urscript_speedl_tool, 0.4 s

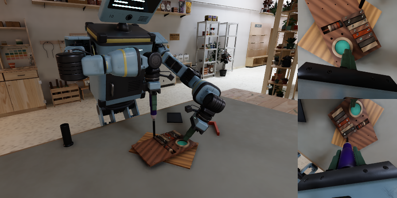R 11 274 724, 1 100 -1, 20 -1 -98, 35. L 163 428 693, -53 85 6, 12 0 99, 0. Base. Camera 472, -1 31 95, 100 3 0

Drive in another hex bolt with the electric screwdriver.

speedl(in_tool([-0.010, 0.006, 0.001, 0.00, 0.00, 0.00]), a=5) # right
rq_move(208) # right
speedl(in_tool([0.000, 0.000, 0.000, 0.00, 0.00, 0.00]), a=5) # left
rq_move(255) # left
set_base([0.000, 0.000, 0.000])
